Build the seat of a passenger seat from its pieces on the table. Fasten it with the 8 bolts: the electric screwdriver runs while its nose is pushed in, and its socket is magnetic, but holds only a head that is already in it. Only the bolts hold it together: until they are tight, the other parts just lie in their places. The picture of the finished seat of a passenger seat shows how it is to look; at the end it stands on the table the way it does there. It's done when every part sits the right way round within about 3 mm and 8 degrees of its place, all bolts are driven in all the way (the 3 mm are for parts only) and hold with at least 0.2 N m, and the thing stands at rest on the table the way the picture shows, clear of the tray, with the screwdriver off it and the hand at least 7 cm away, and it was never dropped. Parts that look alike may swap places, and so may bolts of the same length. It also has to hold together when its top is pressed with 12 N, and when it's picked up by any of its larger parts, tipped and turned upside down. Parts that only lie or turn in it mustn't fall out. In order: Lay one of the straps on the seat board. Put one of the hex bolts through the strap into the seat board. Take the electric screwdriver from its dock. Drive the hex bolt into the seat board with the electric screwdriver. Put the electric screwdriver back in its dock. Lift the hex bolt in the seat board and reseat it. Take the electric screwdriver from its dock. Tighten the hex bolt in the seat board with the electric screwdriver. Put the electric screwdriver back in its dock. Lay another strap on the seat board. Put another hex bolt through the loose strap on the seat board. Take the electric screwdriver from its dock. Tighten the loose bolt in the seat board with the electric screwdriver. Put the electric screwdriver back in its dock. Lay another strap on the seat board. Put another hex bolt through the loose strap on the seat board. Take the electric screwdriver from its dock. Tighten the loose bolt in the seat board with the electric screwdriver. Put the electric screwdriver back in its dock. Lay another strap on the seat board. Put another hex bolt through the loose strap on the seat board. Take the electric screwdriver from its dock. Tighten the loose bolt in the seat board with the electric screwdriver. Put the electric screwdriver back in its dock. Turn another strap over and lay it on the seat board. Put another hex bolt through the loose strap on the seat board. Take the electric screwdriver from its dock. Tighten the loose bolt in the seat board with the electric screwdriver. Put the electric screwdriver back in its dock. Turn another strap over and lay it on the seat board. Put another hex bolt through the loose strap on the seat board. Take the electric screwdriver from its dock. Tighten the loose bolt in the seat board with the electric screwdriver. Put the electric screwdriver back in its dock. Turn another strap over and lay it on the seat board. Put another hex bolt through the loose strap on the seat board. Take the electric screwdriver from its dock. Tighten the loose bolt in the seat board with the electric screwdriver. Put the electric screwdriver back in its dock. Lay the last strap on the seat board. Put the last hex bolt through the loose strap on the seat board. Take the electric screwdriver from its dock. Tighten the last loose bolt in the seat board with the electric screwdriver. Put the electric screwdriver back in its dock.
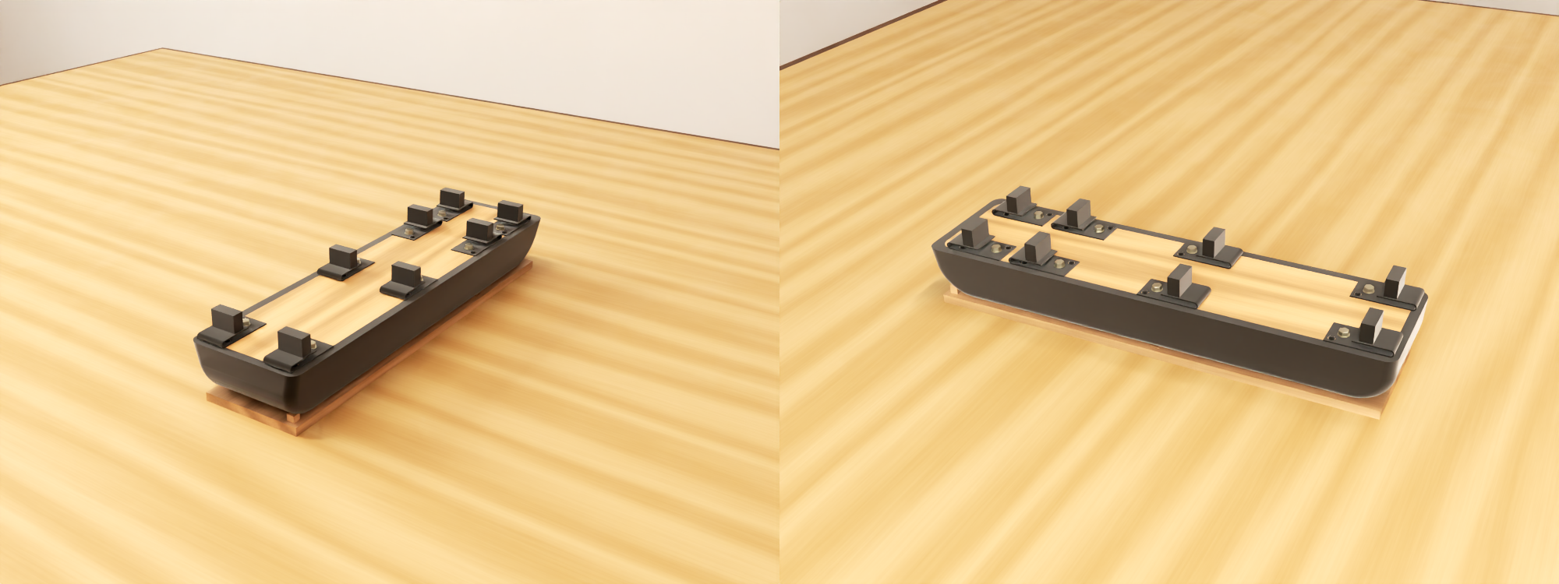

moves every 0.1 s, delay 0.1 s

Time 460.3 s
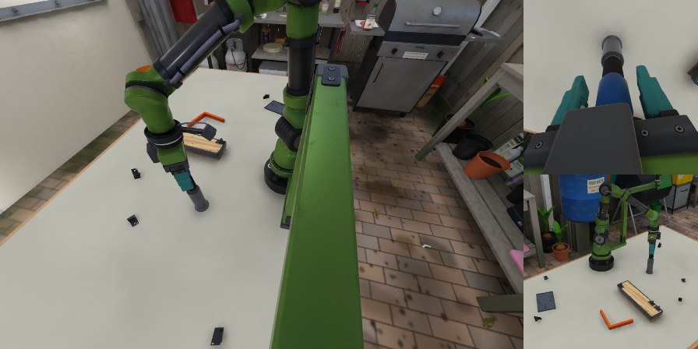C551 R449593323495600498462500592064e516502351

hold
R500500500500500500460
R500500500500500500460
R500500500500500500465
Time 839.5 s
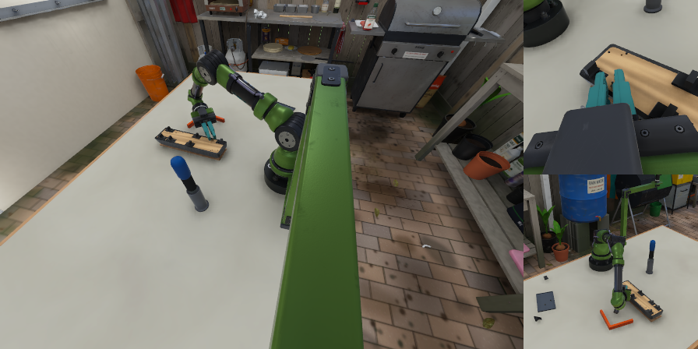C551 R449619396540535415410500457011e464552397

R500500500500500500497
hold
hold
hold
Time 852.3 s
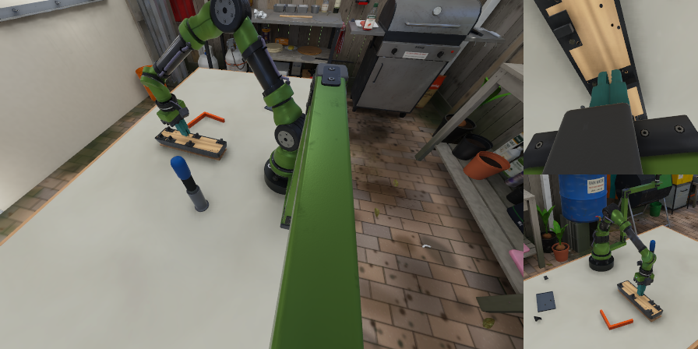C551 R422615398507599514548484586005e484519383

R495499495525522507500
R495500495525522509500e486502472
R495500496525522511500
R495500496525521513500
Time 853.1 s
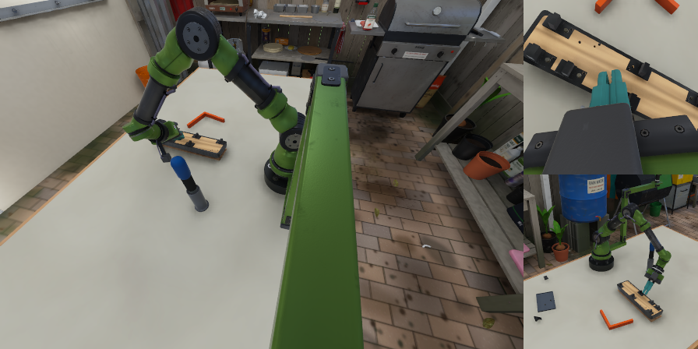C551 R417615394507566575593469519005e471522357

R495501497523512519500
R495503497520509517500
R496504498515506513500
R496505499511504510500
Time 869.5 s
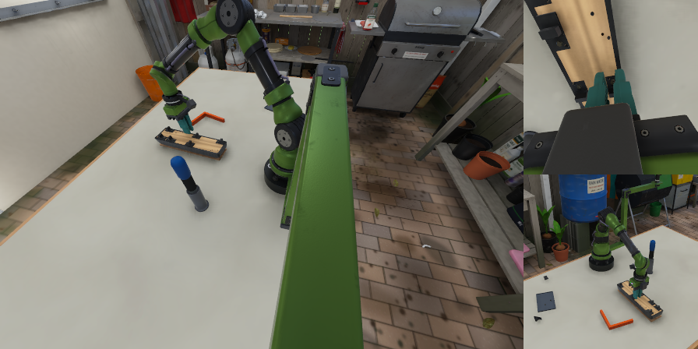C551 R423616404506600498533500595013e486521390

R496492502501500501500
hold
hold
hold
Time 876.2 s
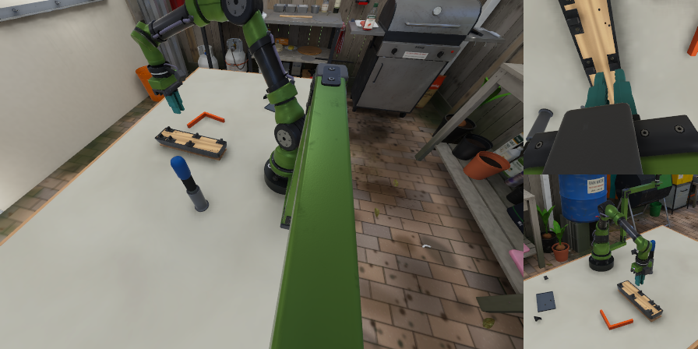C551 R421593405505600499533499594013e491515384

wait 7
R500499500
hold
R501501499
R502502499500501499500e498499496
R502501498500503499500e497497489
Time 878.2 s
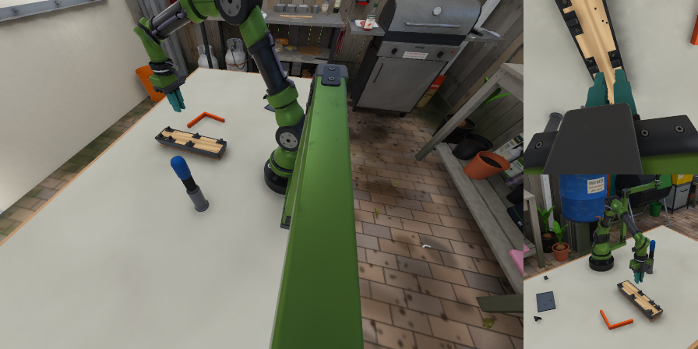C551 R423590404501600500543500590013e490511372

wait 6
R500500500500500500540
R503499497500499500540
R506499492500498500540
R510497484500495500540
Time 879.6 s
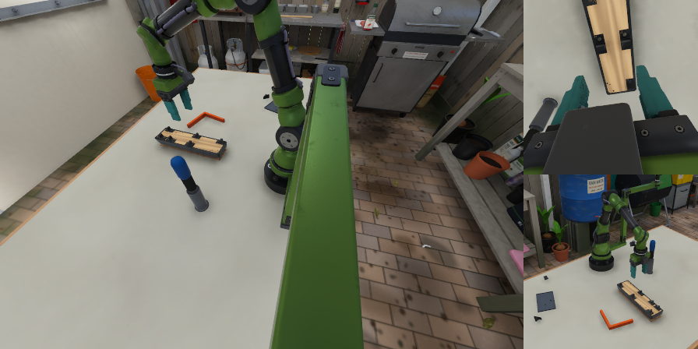C551 R431589391499600500530500595064e498507367

R530492459500486500500
R530492457499485500500
R530494456499485500500
R530495456500485501500
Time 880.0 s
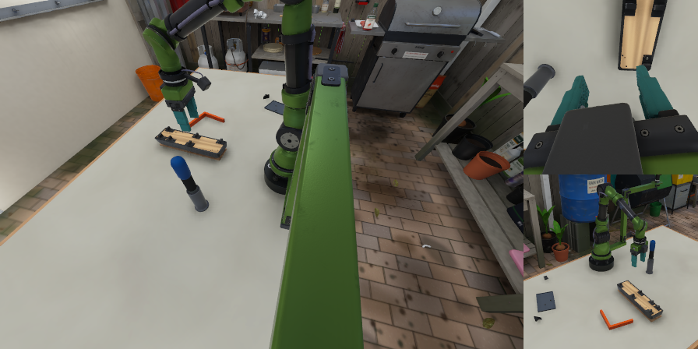C551 R443586373498600500508501600064e514502358

R529495457500485501500
R529496457500485500500
R529496456500485500500
R527498456499485500500
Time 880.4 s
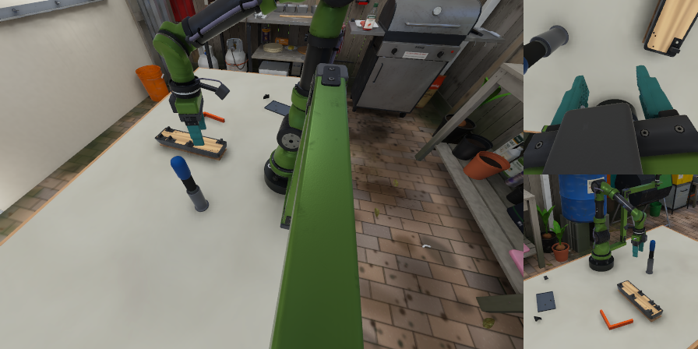C551 R456584353496600500485500599064e530502351

R524500456499486500500
R518503459500488501500
R510507464500490501500
R496510472499493500500
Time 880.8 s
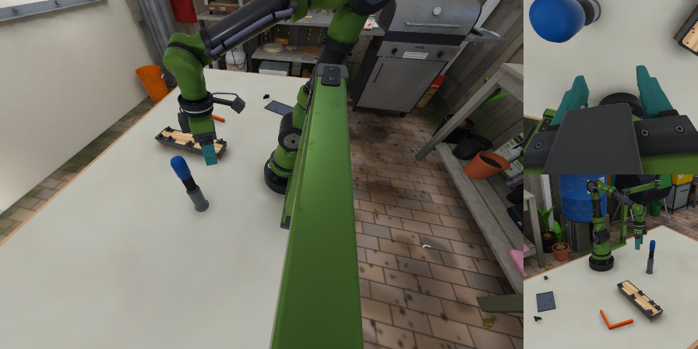C551 R465584335495600499466499594064e541503349

R485512481
R477513487500499500500
R475512490
R476510490
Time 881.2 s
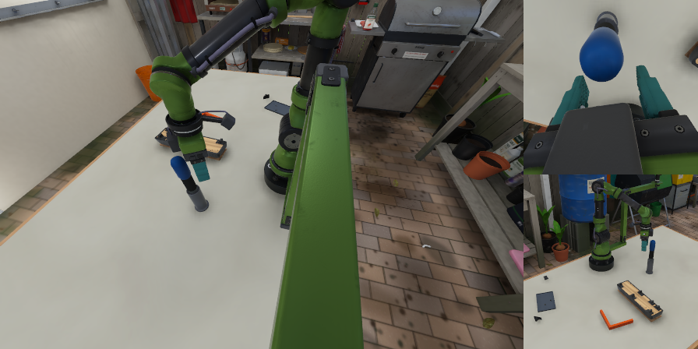C551 R458590327495600499462499592064e530502351

R478508491
R483505492
R489503494
R494501497
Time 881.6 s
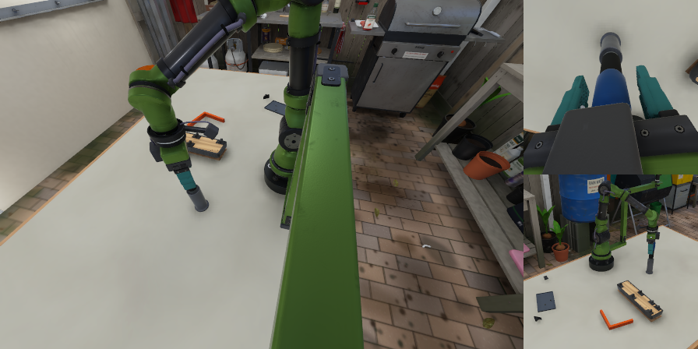C551 R450593324495600499462499592064e517502352

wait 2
R500500500500500500460
R500500500500500500460
R500500500500500500460
hold
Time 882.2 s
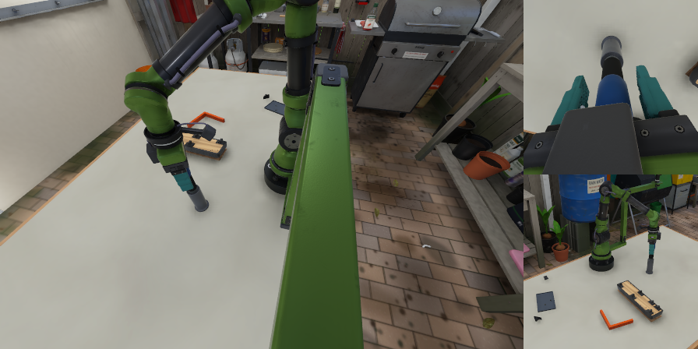C551 R449593323495600499462499592064e516502352

R500500500500500500460
R500500500500500500460
R500500500499500500465
hold
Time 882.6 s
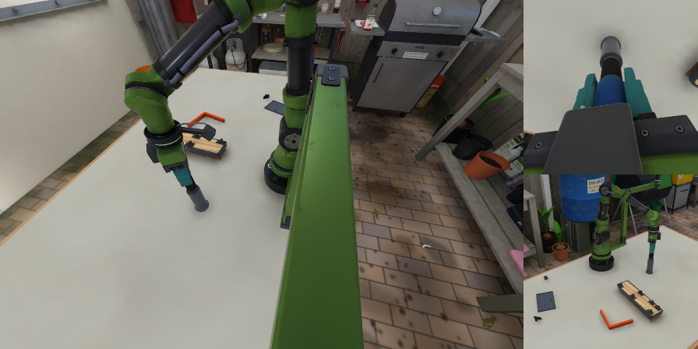C551 R448593323495600499462499592035e516502352

hold
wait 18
R501499499
R500495499
R500489499
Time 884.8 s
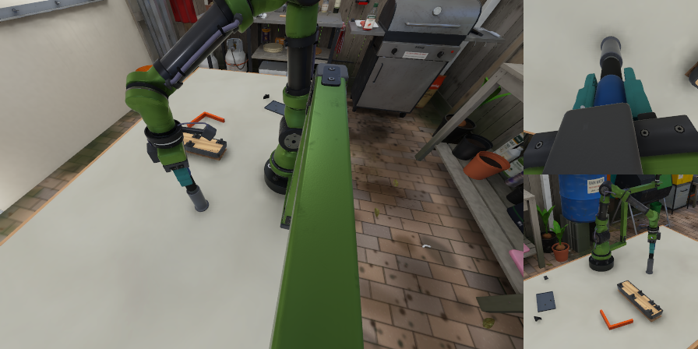C551 R448593323494600498462499592035e516502352

R500479500
R500470501
R499465500
R498464500
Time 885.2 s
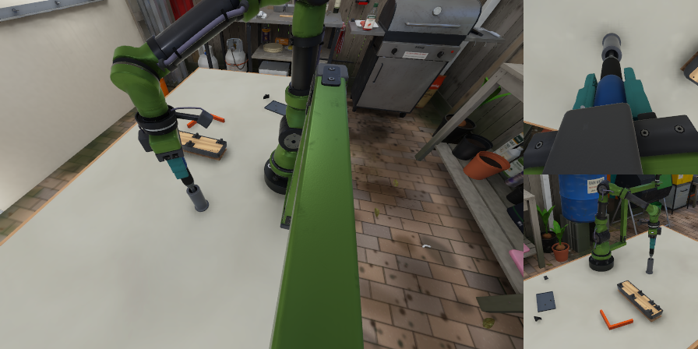C551 R449583323495600498462500592035e520501352

R500462500
R501462503
R498471510
R494482519
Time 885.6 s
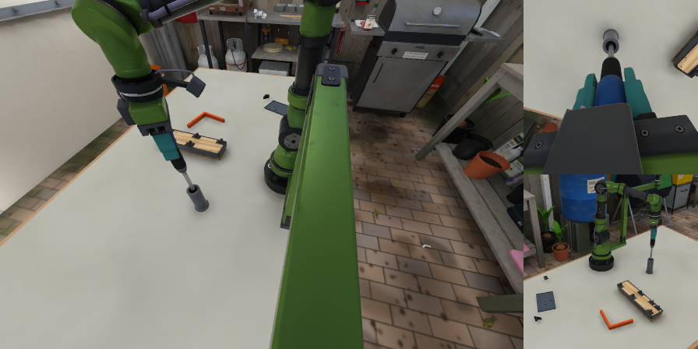C551 R449567324495600498462500592035e524501351

R491493529
R488500539
R487502547
R487502552501500500500
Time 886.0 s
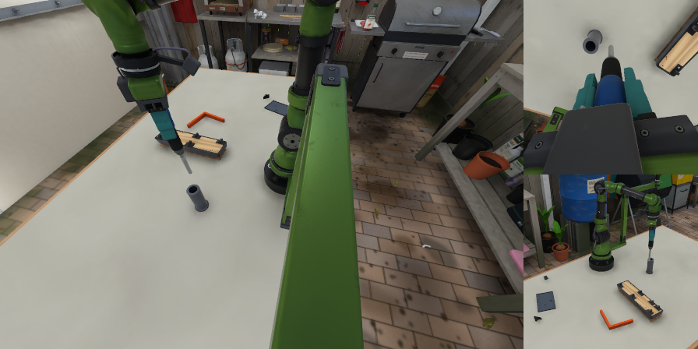C551 R444565339495600498462500592035e524501352

R488502553
R488503552
R488506551
R487509551
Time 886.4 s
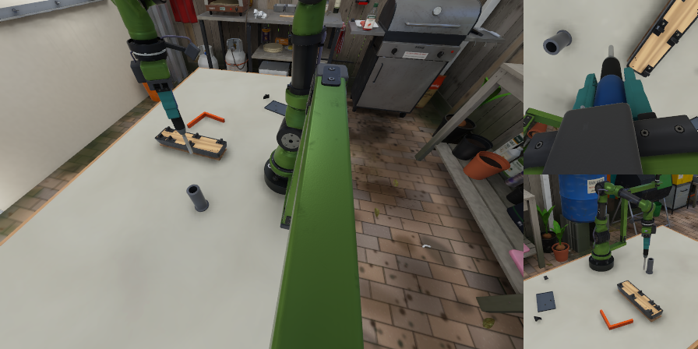C551 R439566362495600498462500592035e520501354

R487510551
R487510550
R486509548
R486510546
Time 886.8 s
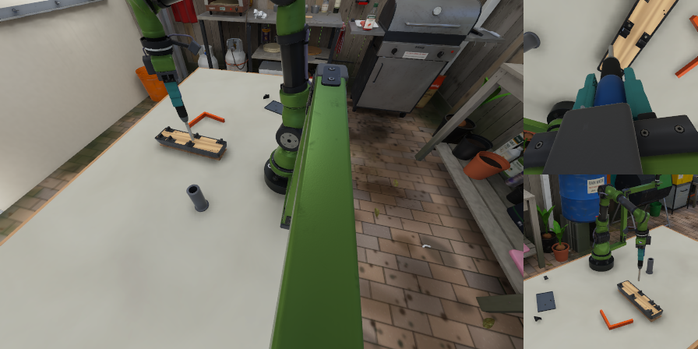C551 R434571384495600498462500592035e511503360

R489511538
R492510528
R495509516
R498508507
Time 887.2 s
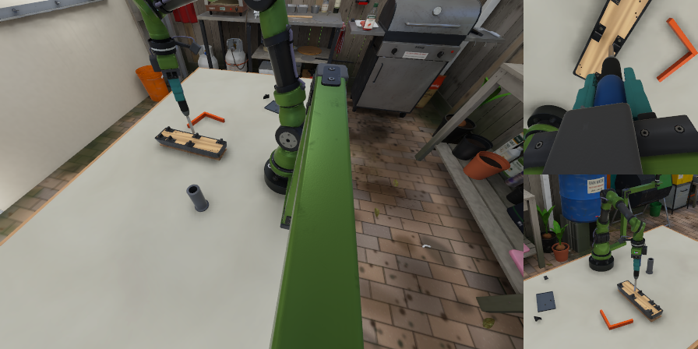C551 R430576399495600498462500592035e502505366

R499504501
hold
R500499499
hold
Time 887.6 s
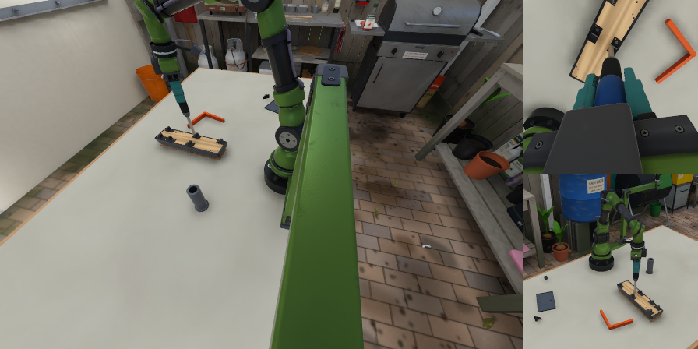C551 R429578400495600499462499592035e501506367

R500499500
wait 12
R498500503
R495501505
R495503506
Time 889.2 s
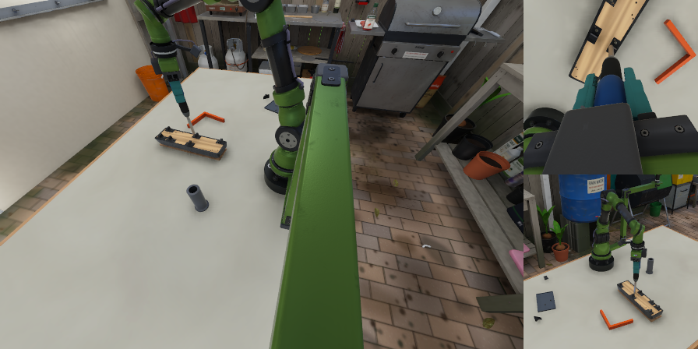C551 R428578401495600499462499592035e500506368

R496504506
R497504504
R499504501
R500503500
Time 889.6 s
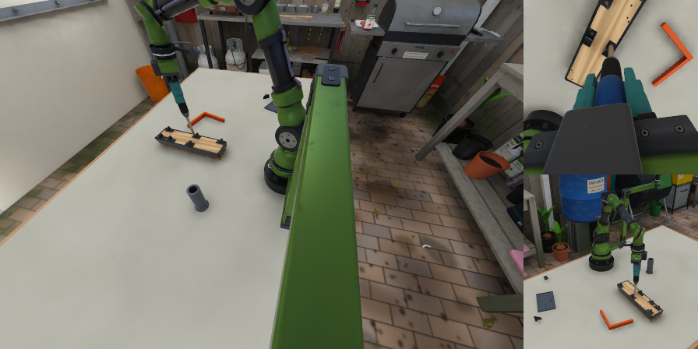C551 R427580402495600499462499592035e498507369

R500502500
hold
R500500500
hold
hold
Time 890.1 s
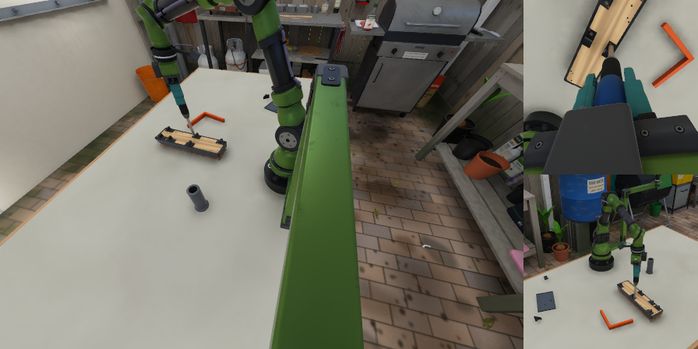C551 R427581402495600499462499592035e498507369

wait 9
R500500501
R500501501
R500502501
R500501500
hold
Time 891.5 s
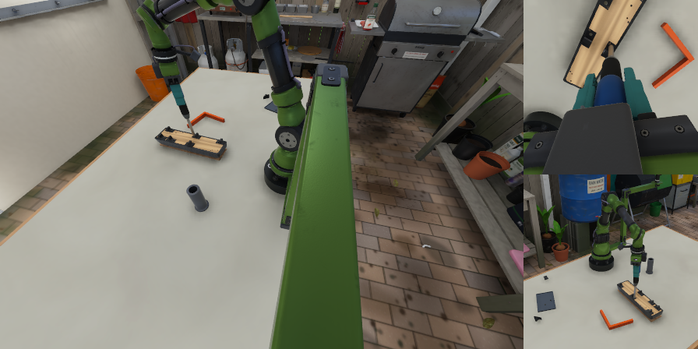C551 R427582403495600499462499592035e498508370

hold
R500500500
hold
hold
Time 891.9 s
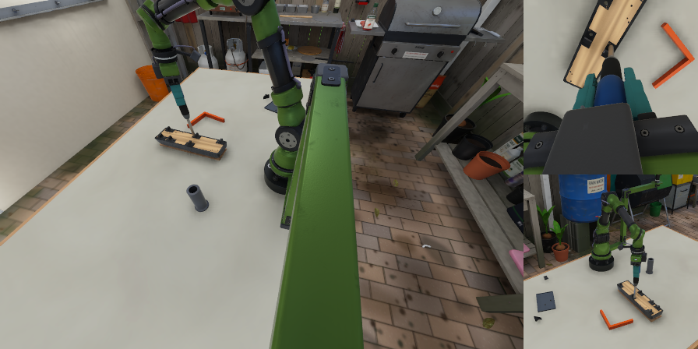C551 R427582403495600499462500592035e497508370

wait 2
R500501500
R499503500
R499504500
R499504500
R499505500
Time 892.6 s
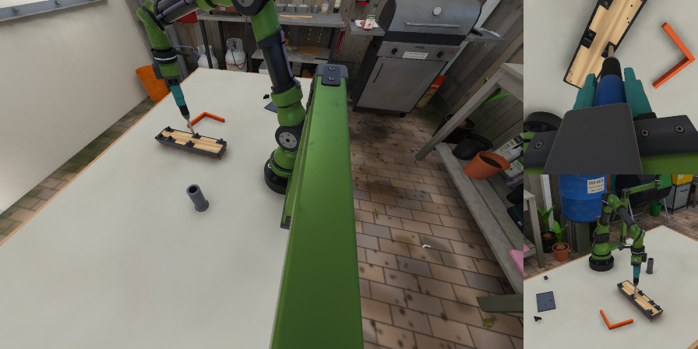C551 R427582403496600499462500592035e497508370

R500505500
R500505500
R500504500
hold
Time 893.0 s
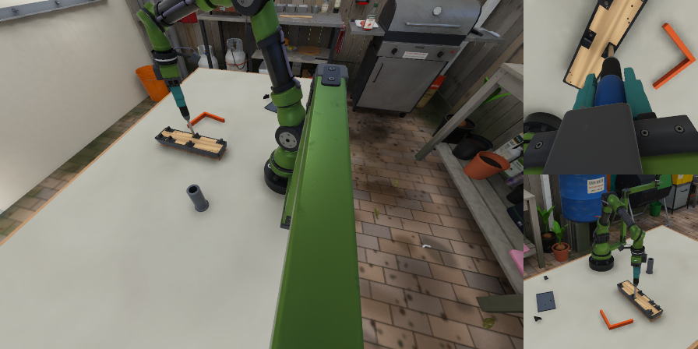C551 R427583403496600499462500592035e497508370

R500504500
hold
R500504500
hold
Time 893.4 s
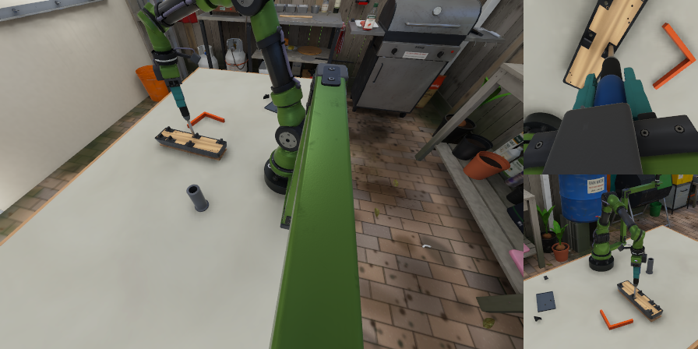C551 R427583402496600499462500592035e497508370

R500504500
hold
R499505500
hold
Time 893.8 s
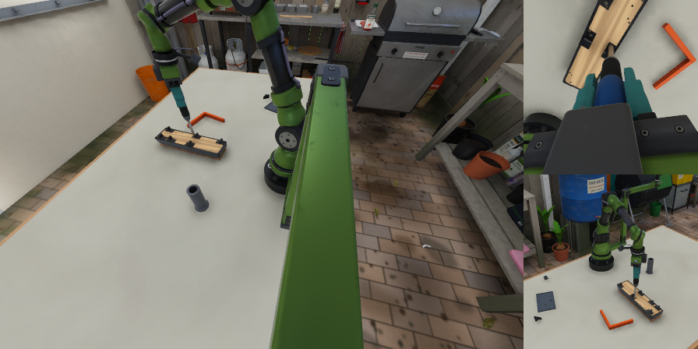C551 R427584402496600499462500592035e497508370

hold
hold
hold
hold
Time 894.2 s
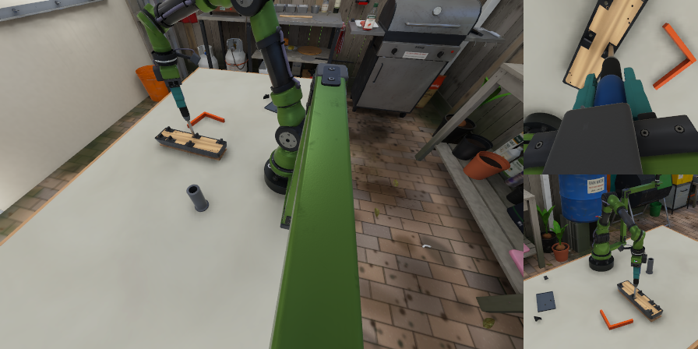C551 R427584402496600499462500592035e497508370

R500504500
hold
hold
R500504500500500501500
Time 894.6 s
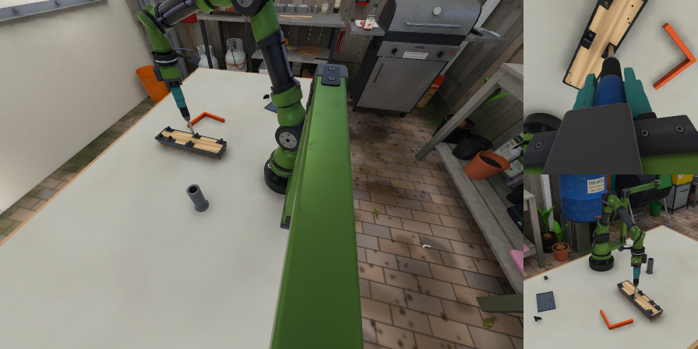C551 R427584402496600499462500592035e497508370

hold
R500504500
hold
hold
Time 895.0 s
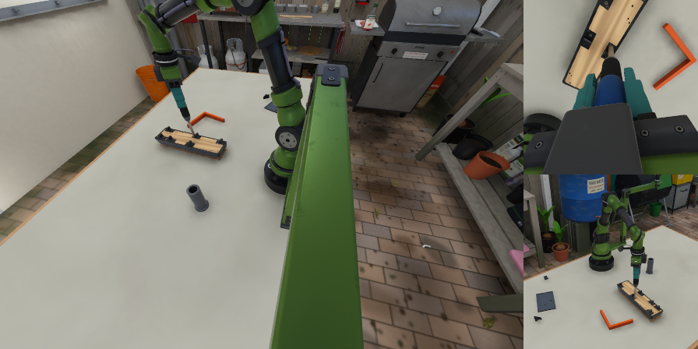C551 R427584402495600499462500592035e497508370

hold
hold
hold
hold
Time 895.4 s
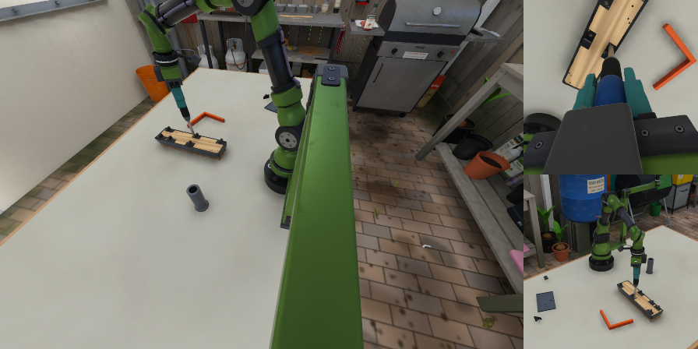C551 R427584402495600499462500592035e497508370

hold
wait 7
R500501500
R500499499501500501500
R501499495503500501500
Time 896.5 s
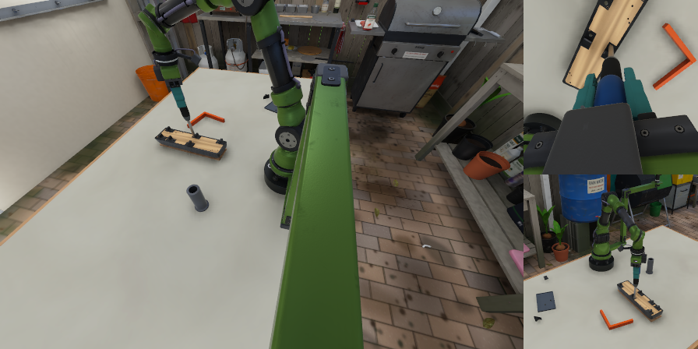C551 R427584402495600499462499592035e497508370

R501500490506500502500
R502502487508500502500
R502502485509500502500
R502503485509500502500
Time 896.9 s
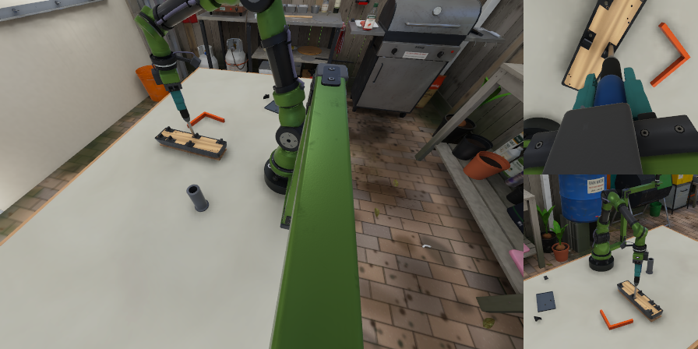C551 R428584398493599510462488592035e500506366

R502504485508500502500
R502503486507500502500
R502503486507499503500
R502504487508499503500
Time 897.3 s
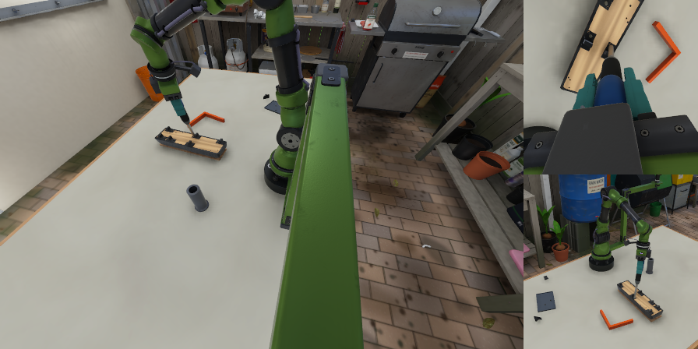C551 R429585392491596525463474589035e505504361

R501504487507500502500
R501504488506500502500
R502503489506499502500
R501501493
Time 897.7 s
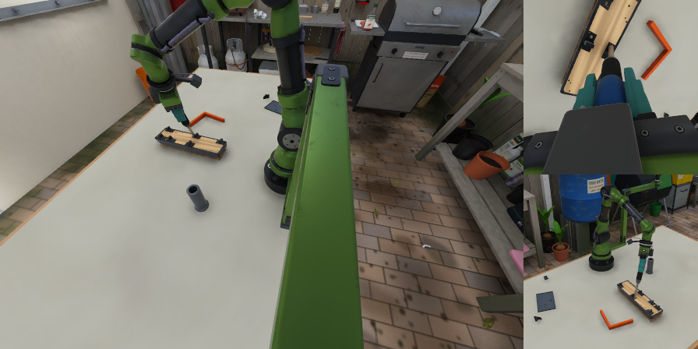C551 R430586387488591539463459584035e508503358

R500498497499500501500
R500496498
R501493496
R502487493
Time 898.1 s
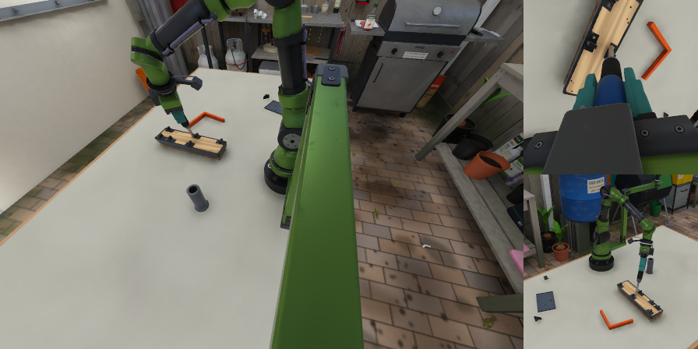C551 R430586385487592538463460584035e508503357

R503483490
R504484486499500500500
R505486480497500499500
R508486472495500499500
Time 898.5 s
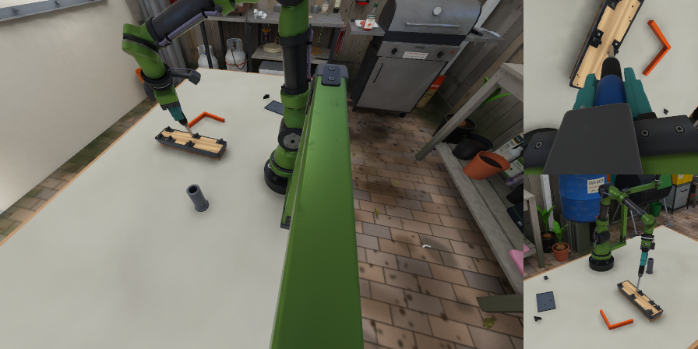C551 R431579380487592537463461585035e512502356

R511485466493500499500
R512485462492500498500
R512484461492500498500
R512485461493500499500
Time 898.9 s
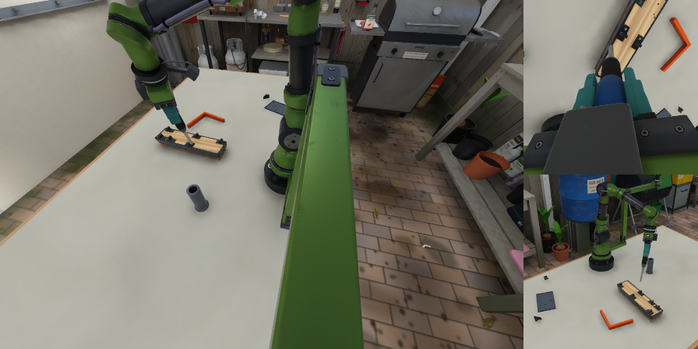C551 R436573365489596527462471588035e517502354

R512487462493500499500
R511489464493500498500
R510491466493500498500
R510493466493500499500
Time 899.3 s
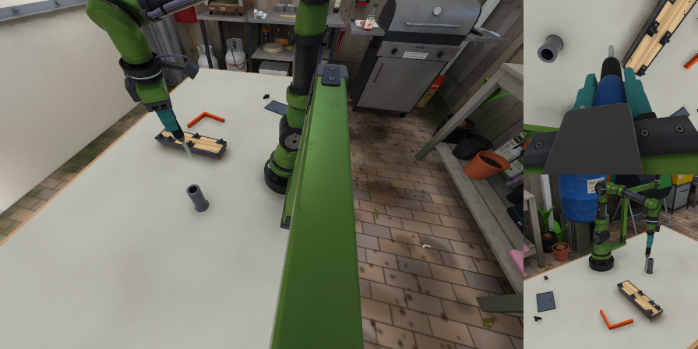C551 R441568349491598516462482591035e521501353

R510493466493500499500
R510494465493500498500
R509495466493500498500
R509497470494500499500
